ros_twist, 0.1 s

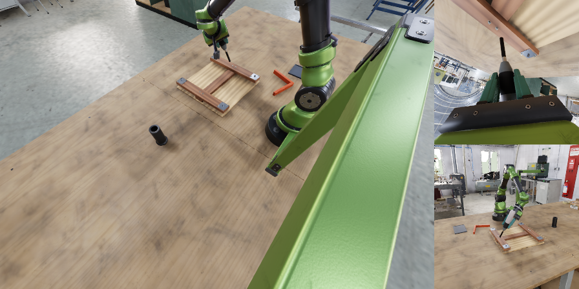R 461 -157 149, 20 -72 -66, 69 59 -42, 32. Camera 19 449 527, 29 -37 -88, -79 -61 0

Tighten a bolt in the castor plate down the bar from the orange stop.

twist: {linear: {x: 0.123, y: -0.110, z: 0.051}, angular: {x: 0.69, y: -0.78, z: -0.01}}
gripper: {position: 0.022}
